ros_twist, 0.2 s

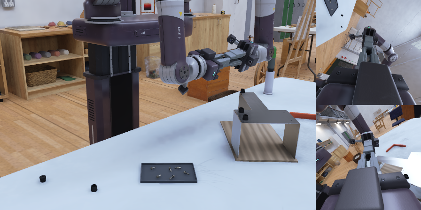R 417 -11 1029, -2 100 0, 94 1 -34, 15. L 419 13 1030, 1 -100 1, 35 1 94, 14. Base. Camera 1001 -878 1231, -67 67 -32, 71 71 1

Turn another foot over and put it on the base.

right_twist: {linear: {x: 0.001, y: 0.004, z: -0.001}, angular: {x: -0.01, y: 0.01, z: 0.01}}
right_gripper: {position: 0.029}
left_twist: {linear: {x: 0.000, y: 0.000, z: 0.000}, angular: {x: 0.00, y: 0.00, z: 0.00}}
left_gripper: {position: 0.000}
cmd_vel: {linear: {x: 0.000, y: 0.000}, angular: {z: 0.00}}
